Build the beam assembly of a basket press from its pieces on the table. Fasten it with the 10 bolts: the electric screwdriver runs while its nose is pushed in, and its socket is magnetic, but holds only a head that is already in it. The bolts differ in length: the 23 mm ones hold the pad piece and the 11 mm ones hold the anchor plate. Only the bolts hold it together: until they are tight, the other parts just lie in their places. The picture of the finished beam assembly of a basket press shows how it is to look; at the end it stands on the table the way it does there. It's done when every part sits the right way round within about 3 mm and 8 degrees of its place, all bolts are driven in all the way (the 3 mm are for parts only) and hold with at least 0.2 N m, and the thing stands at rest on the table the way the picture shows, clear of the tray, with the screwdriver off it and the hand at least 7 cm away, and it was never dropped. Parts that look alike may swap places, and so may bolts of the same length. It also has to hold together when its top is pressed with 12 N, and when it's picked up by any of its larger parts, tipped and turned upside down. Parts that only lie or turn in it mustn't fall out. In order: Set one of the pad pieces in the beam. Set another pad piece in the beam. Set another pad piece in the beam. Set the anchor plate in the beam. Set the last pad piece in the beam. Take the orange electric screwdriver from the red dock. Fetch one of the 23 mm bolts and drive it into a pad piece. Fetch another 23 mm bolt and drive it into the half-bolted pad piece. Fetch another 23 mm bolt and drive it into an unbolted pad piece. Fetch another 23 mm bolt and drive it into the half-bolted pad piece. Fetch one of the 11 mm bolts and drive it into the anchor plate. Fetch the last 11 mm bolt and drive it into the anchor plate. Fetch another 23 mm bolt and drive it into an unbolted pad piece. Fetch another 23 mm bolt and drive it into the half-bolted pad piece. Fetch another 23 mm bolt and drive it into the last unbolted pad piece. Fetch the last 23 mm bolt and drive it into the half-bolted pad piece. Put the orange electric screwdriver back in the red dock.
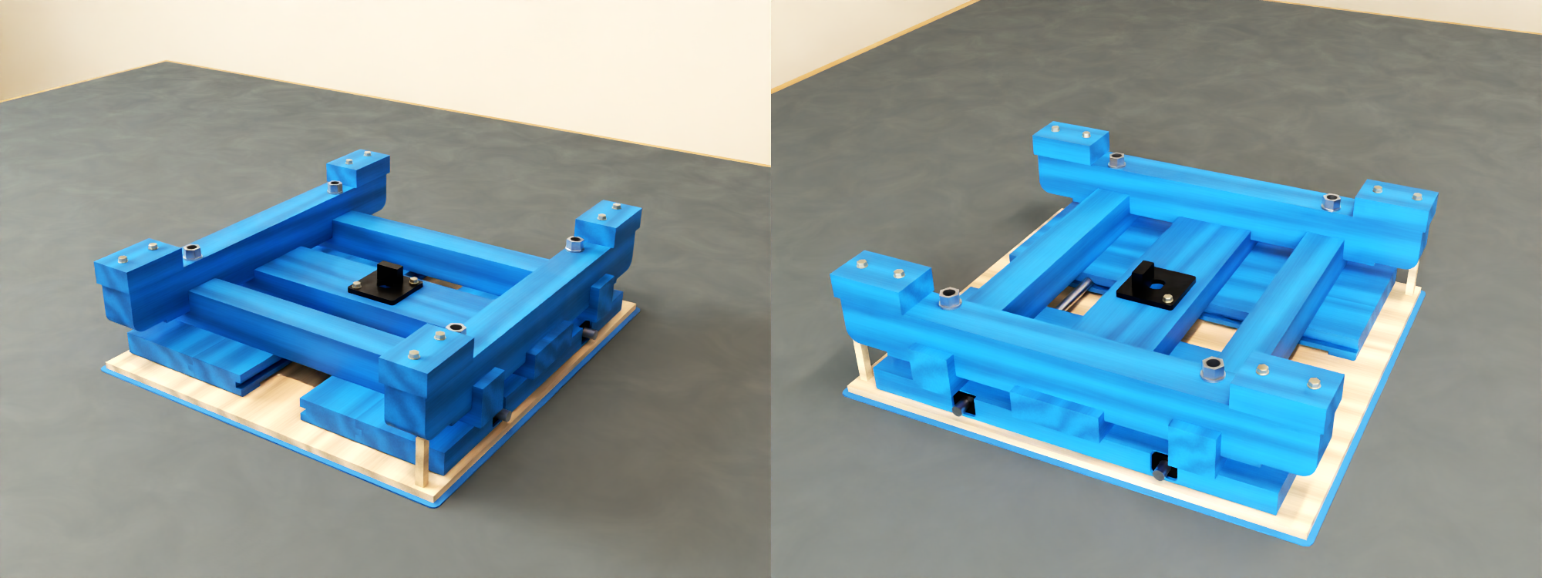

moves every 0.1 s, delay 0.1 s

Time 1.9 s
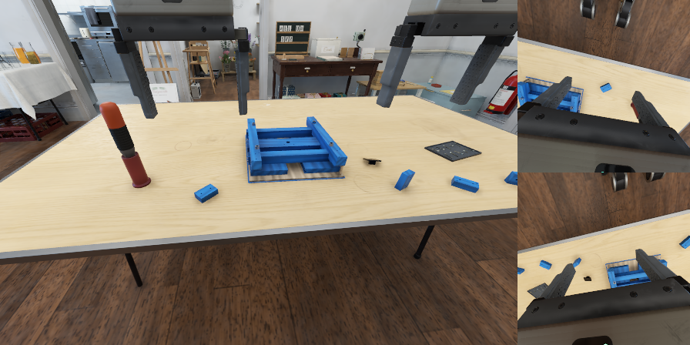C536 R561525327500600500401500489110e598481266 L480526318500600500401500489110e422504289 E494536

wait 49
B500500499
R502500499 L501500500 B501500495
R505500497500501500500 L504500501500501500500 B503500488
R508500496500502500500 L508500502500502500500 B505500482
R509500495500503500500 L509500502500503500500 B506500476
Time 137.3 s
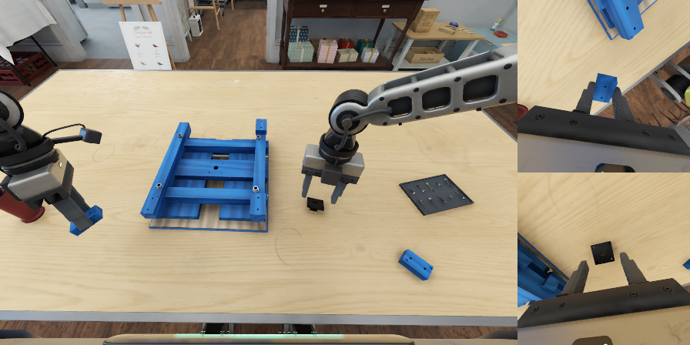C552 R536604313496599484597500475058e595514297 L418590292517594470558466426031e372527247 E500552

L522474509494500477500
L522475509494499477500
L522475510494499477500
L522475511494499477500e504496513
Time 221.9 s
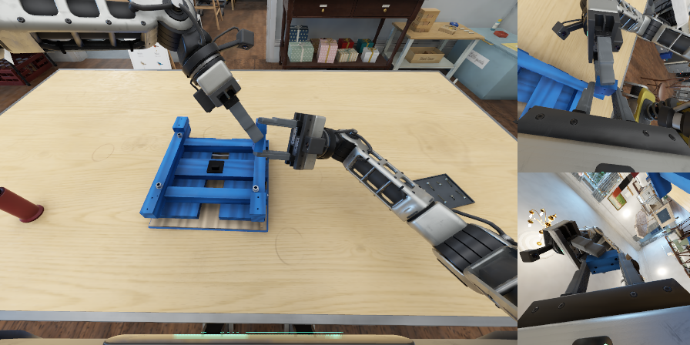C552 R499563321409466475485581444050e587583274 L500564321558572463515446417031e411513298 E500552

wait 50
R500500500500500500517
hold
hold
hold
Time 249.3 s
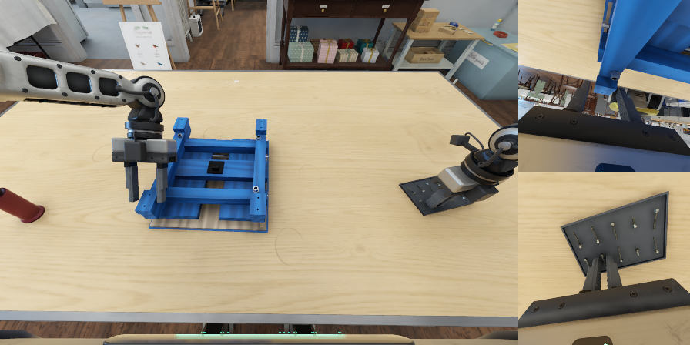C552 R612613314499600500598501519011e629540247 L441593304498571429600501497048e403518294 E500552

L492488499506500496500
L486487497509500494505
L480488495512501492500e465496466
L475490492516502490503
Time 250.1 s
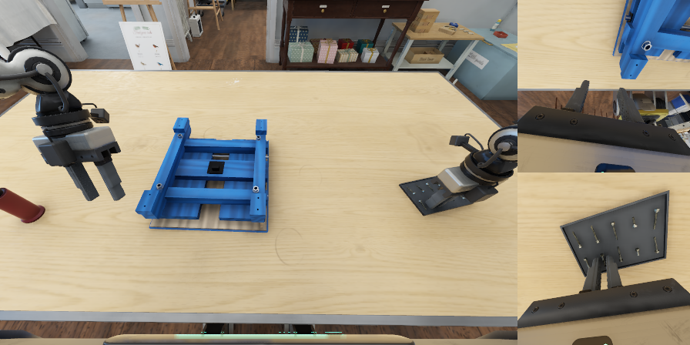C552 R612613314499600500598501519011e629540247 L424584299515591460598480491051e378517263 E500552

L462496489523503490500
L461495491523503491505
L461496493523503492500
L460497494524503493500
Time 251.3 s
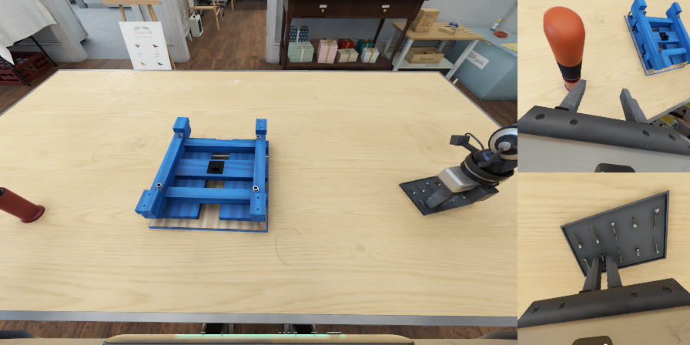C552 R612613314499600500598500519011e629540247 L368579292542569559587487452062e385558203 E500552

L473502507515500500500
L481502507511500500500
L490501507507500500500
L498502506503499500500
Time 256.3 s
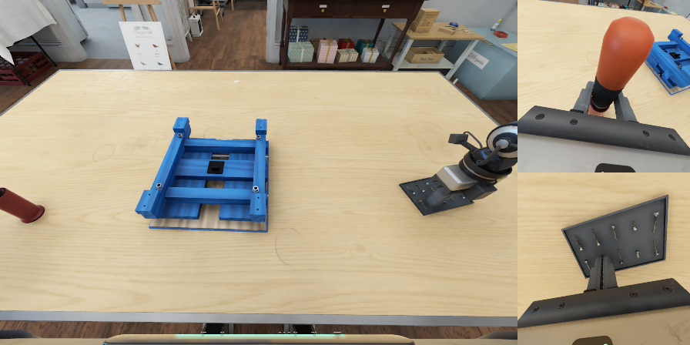C552 R612613315500600500598500519002e629540247 L361585309543550575587499451036e385565213 E500552

R500491500
R500490500
R500493501
hold
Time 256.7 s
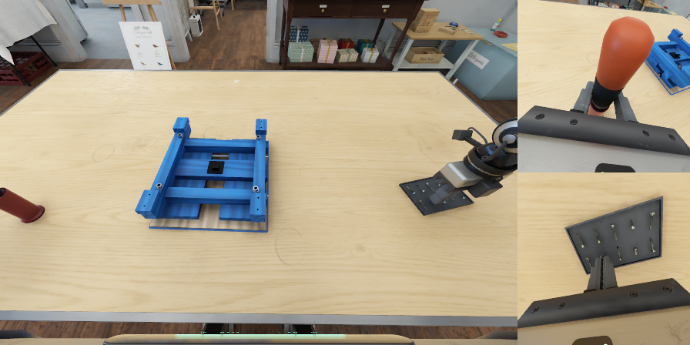C552 R612610315500600500598500519002e629539247 L361585309543550575587499451036e385565213 E500552

hold
hold
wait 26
R498497501500499501500 L500496500
R494495502500498502500 L500491500e499500501
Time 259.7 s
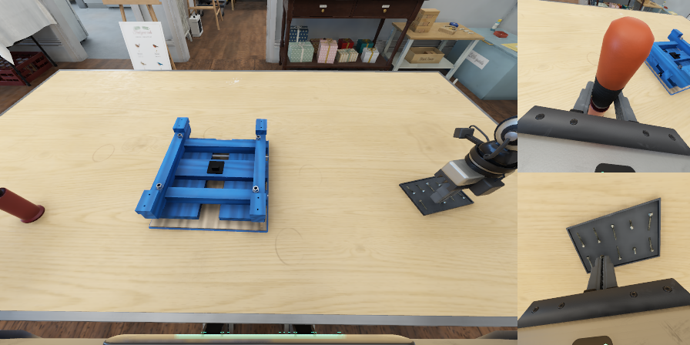C552 R612609315500600500598500519002e629539247 L361585309543550575587499451036e385565213 E500552

R488492504500495505500 L500482500
R481490507501492509500 L500475500
R473487510502489513500 L500468500
R465485512503486516500 L501464500e494491503
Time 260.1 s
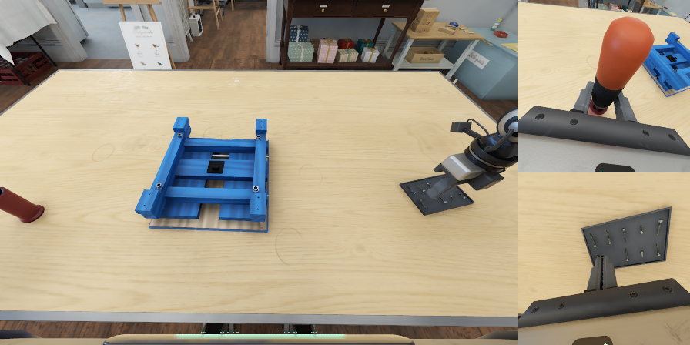C552 R606605317492600500596508526002e629540248 L361579309543550575587499451036e383563213 E500552

R459484515505483519500 L505463501501501500500
R455484517506482521500 L511465503
R455485517507482521500 L518469505500502500500
R455485518509483521500 L526474507500503499500e497495504
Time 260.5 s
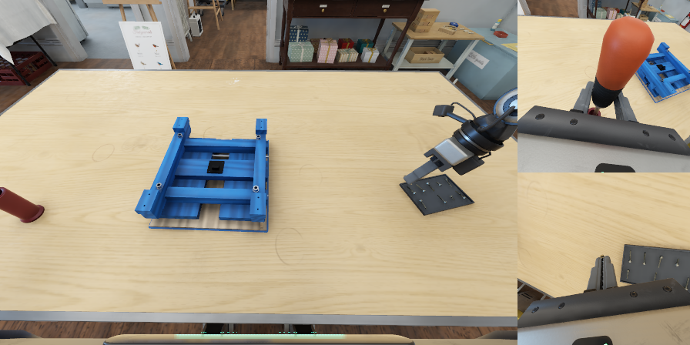C552 R589598323464593501581531550002e627545253 L364563309543550575587500450036e381559213 E500552

R455486518511484521500 L534481510500503500500
R456487518512484521500 L541486513500504500500e498499503
R455488517513485521500 L546489513500504500500
R455487517514487521500 L548491511500504500500
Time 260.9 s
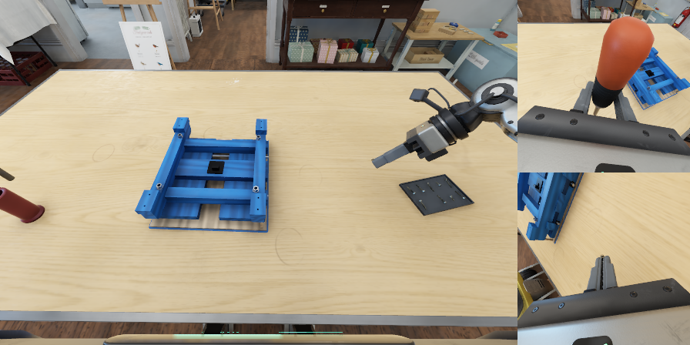C552 R568592331436577501552543573002e622553261 L379555314547551572584500446036e380557215 E500552

R456488517515488521500 L549492510500505500500e497495505
R456489518517489521500 L549492510500505500500
R456490518517490521500 L548492511501505500500e494490510
R457490518518492521500 L548492511500504500500
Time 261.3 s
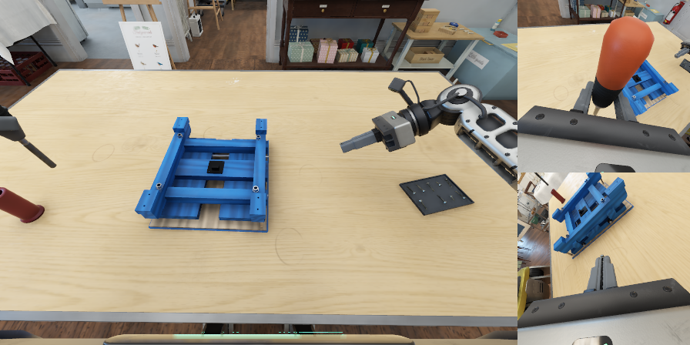C552 R548587339415552501523536590002e612563269 L400551319551552569580500440036e378554217 E500552

R460491516518494520500 L547492512500504500500
R463492514517495519500 L547494512500505500500
R468494513515496516500 L546493512501505499500e490465519
R474496511512498513500 L545493511501504499500
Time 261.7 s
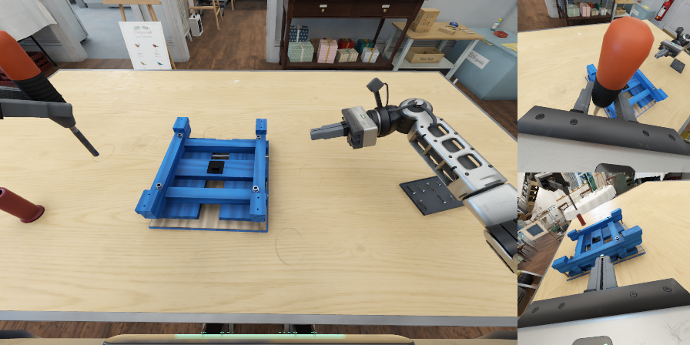C552 R530582346403522500504515599002e599574275 L422548325556552564576499435036e373545224 E500552

R481497507509499510500 L546494512500504500500
R488499505506499506500 L546495513500504500500
R495499503 L547495514501504500500
L548494514501504500500
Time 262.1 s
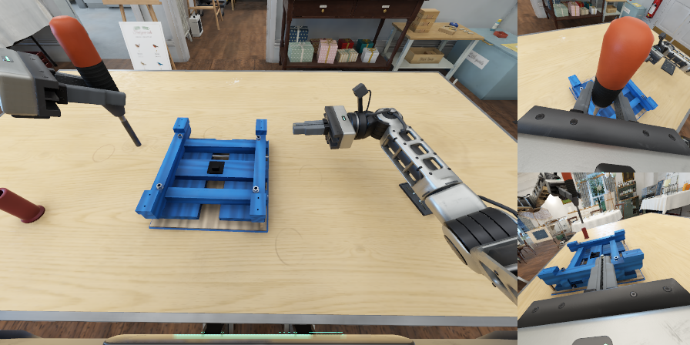C552 R521582350400507500500501600002e589578279 L442547330560552560571499430036e371528237 E500552

R500500499500500500500 L548494513501505499500
L547495513501505499500
L546495513501504500500
L546495512501504500500
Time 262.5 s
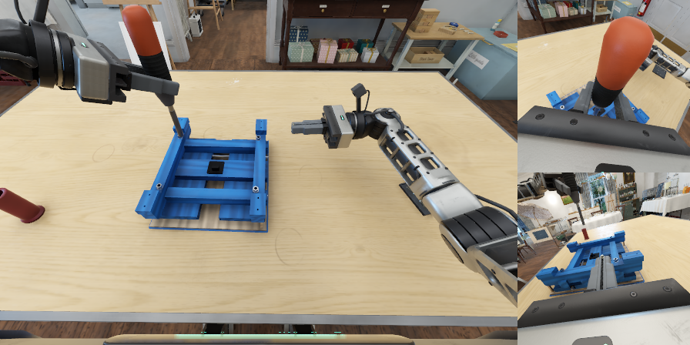C552 R520581350400506500500500600002e589578279 L464545336565552556566499425036e376512256 E500552

L546495512501504499500
L546495513501504499500
L547495514501504500500
L548496514501504499500e538486534
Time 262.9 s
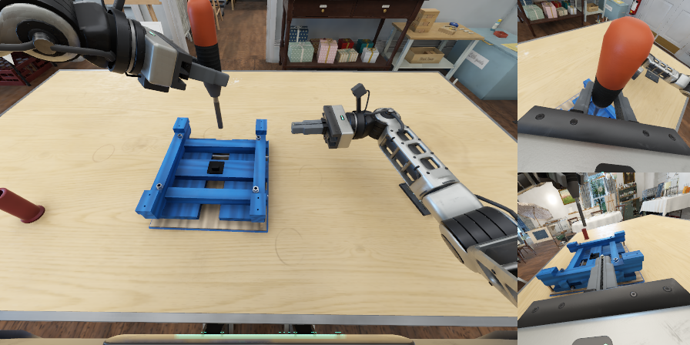C552 R520581350400506500500500600002e589578279 L485544341569552551561498420036e388502274 E500552

L547496514501504499500
L545496514502504499500
L544497515502504499500
R500500500 L542498515501504499500e538498523
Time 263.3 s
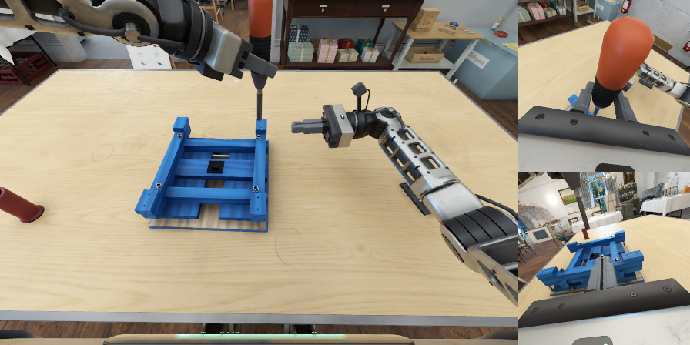C552 R520581350400506500500500600002e589578279 L506543347572551547555498417036e404497288 E500552

L537500512501503500500
L529503510501502500500
L521503508501502499500
L514503506
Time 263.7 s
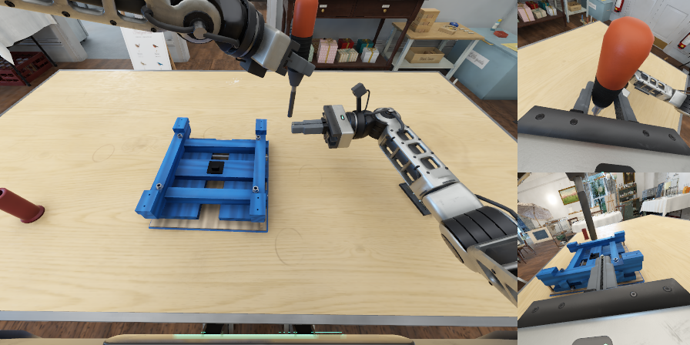C552 R520581350400506500500500600002e589578279 L523545351575551543551498414036e419498297 E500552

L506502503
L501502501
hold
hold
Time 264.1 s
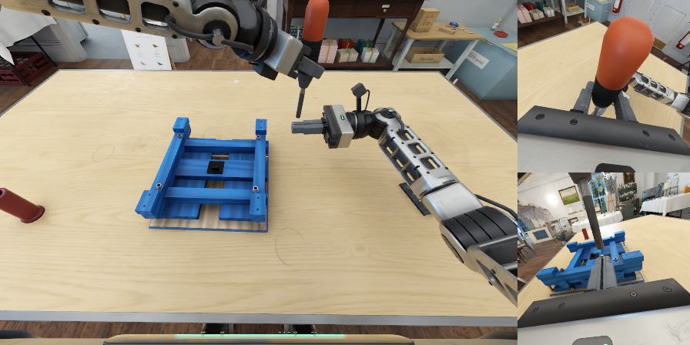C552 R520581350400506500500500600002e589578279 L527547353575550542550499413036e423500299 E500552

hold
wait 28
L499500500
L498502499
L496505498
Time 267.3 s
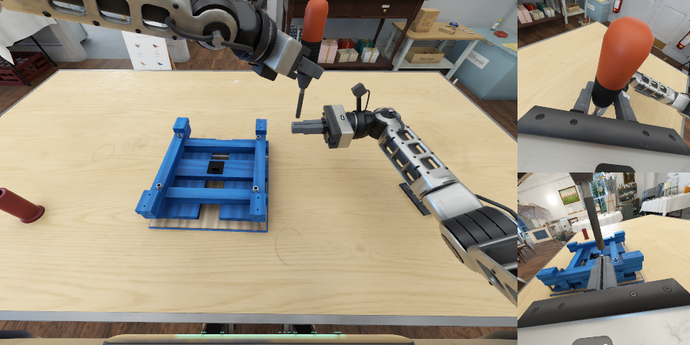C552 R520581350400506500500500600002e589578279 L526547353575550543550499413036e423500299 E500552

L495507498
L496508499
R500499500 L498506499
L499503499
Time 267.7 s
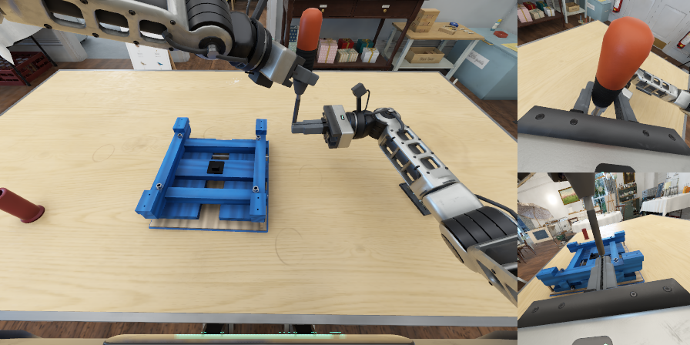C552 R521581350400506500500500600002e589578279 L525550353575550542550499413036e421501299 E500552

L499500500e501498499
L499501500
L499500499
L499500498
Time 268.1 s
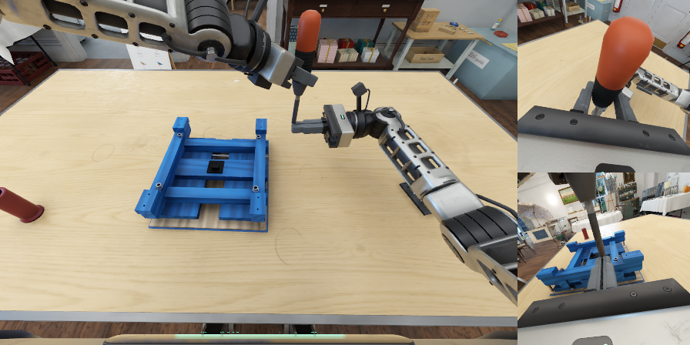C552 R521581350400507500500500600002e589578279 L524550353575550543550499413036e421501299 E500552

hold
L501501498
hold
L502501499
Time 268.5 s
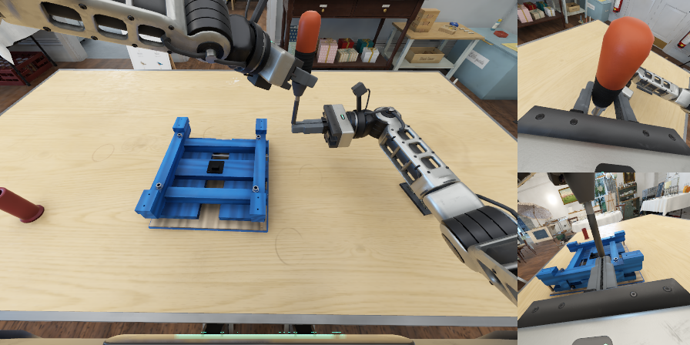C552 R521581350400507500500500600002e589578279 L524551352575550543550499413036e421502299 E500552

L502501500
hold
L500501501
hold
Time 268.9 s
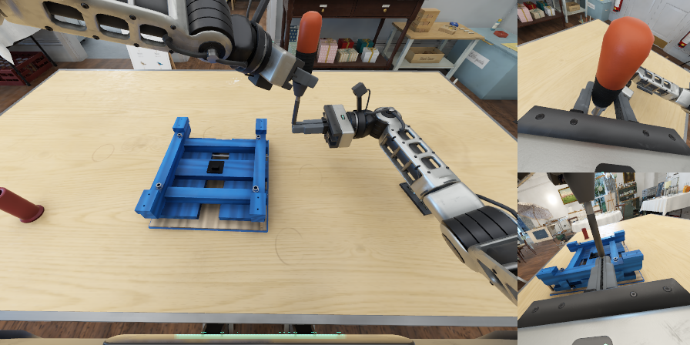C552 R521581350400507500500500600002e589578279 L525551352575550543550499413036e421502299 E500552

hold
L500502500
L500504500
L500504500
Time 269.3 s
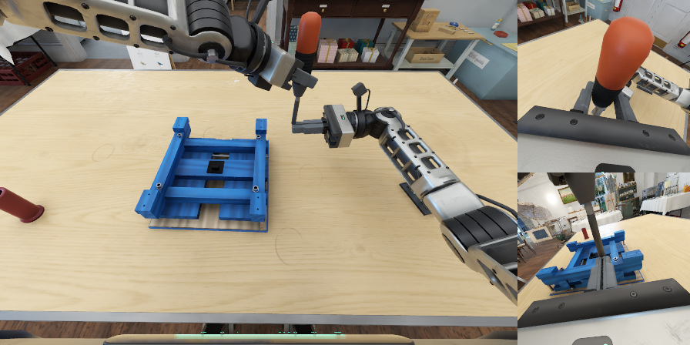C552 R521581350400507500500500600002e589578279 L525551352575550543550499413036e421502299 E500552

L501503500
hold
hold
L500501500
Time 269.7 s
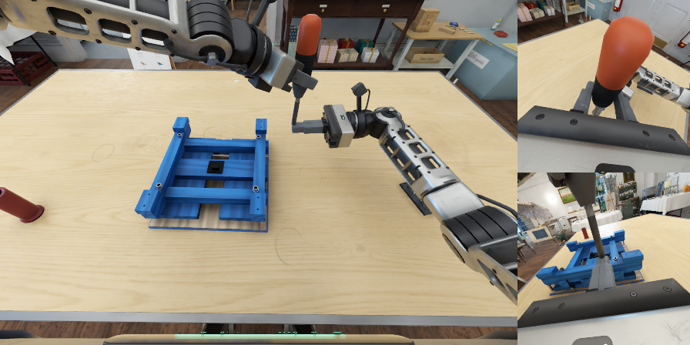C552 R521581350400507500500500600000e589578279 L525552352575550543550499413036e421502299 E500552

L499499500
L499498500
hold
hold
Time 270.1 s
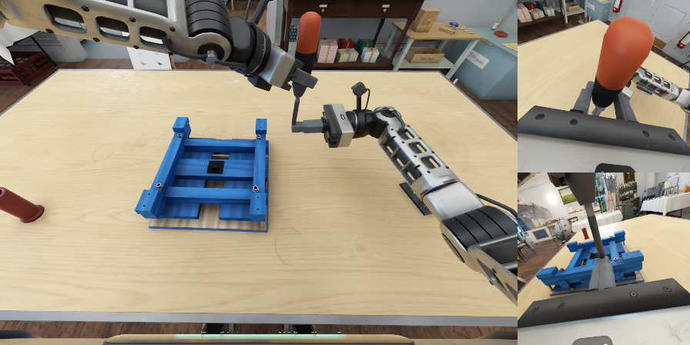C552 R520581350400507500500500600000e589578279 L525551352575550543550499413036e421502299 E500552

hold
hold
hold
hold
hold
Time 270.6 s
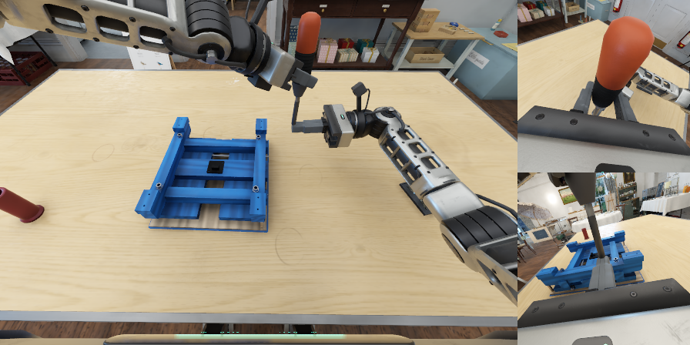C552 R520581350400507500500500600000e589578279 L524551352575550542550499413036e421502299 E500552

hold
hold
hold
hold
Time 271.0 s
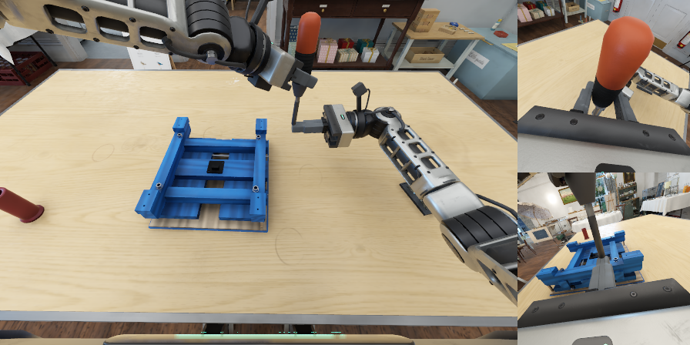C552 R521581350400507500500500600000e589578279 L524551352575550543550499413036e421502299 E500552

hold
hold
hold
hold
